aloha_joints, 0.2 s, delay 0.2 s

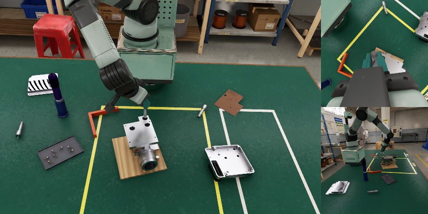R joints 42 52 51 107 -19 62 -125, 384 -5 200, -39 34 -85, 63 77 2, 19. Camera 1090 14 869, -72 4 -70, 1 100 5
[0.741, 0.916, 0.895, 1.859, -0.333, 1.077, -2.176, 0.20]

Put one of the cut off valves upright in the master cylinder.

[0.726, 0.954, 0.867, 1.856, -0.358, 1.045, -2.177, 0.11]
